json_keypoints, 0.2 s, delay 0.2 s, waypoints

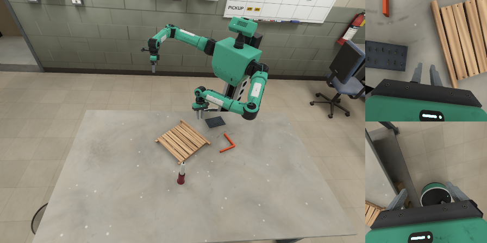R 558 -441 252, -1 0 -100, -69 -73 1, 106. L 557 117 86, 16 31 -94, 90 -44 0, 21. Base. Camera 1427 716 1127, -51 -46 -73, -72 69 8
{"right": {"points": [558.8, -441.3, 372.1, 601.4, -395.8, 251.8, 514.7, -487.1, 252.5]}, "left": {"points": [538.0, 80.4, 198.1, 575.2, 108.4, 85.6, 538.2, 126.5, 85.4]}, "base": [0.0, 0.0, 0.000]}

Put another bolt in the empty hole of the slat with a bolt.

{"right": {"points": [558.2, -440.0, 372.5, 601.2, -395.4, 252.0, 514.4, -486.6, 253.0]}, "left": {"points": [439.0, 83.1, 147.9, 500.0, 149.9, 66.4, 464.2, 170.1, 66.5]}}
